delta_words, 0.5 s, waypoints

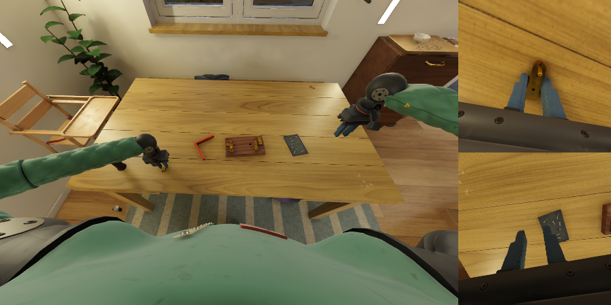R 469 493 411, -1 100 0, -100 -1 -6, 26. L -363 748 393, 1 100 0, 99 -1 11, 22. Camera 763, 0 84 54, 100 0 0

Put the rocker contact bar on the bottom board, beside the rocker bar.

R right 0 tipaway 0 L right 2 up 14 away 2 close 22
